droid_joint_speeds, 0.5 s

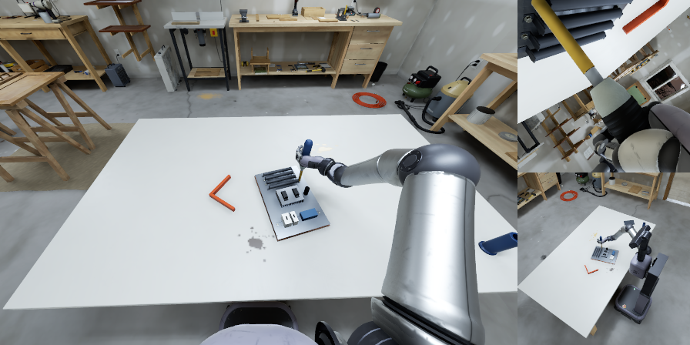R joints 116 26 5 85 -73 55 -73, 660 -186 919, 100 3 -8, -4 98 -18, 0, tips 14 54 99, 17 61 105, 4 33 102, -11 49 102. Torso joints 741. Base. Head 0 50. Camera 129 -2 1410, 65 0 -76, 0 -100 0

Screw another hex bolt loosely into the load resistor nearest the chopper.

[0.01, 0.02, 0.04, 0.00, -0.02, -0.04, -0.01, 1.00, 0.000, 0.000, 0.000, 0.000, 0.000, 0.000, 0.000, 0.000, 0.000, 0.000, 0.000, 0.000, -0.003, 0.000, 0.000, 0.000, 0.00, 0.00]
